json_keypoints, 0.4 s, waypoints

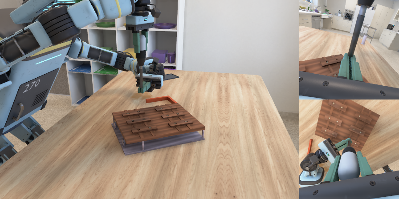R 559 33 1098, 1 0 -100, -34 -94 0, 36. L 558 35 932, -8 -99 -8, -100 8 0, 3. Base. Camera 837 -894 1286, -24 90 -38, 97 25 -1
{"right": {"points": [558.2, 33.4, 1218.3, 568.6, 59.2, 1098.2, 549.7, 6.5, 1098.3]}, "left": {"points": [567.6, 154.5, 941.7, 546.6, 36.2, 932.2, 569.2, 34.4, 932.1]}, "base": [0.0, 0.0, 0.000]}

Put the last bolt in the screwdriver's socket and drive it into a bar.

{"right": {"points": [558.1, 32.7, 1214.3, 567.3, 54.6, 1094.4, 551.0, 11.1, 1094.2]}, "left": {"points": [568.0, 154.5, 943.4, 545.3, 36.4, 934.2, 570.5, 34.2, 934.1]}, "base": [0.0, -0.1, 0.000]}
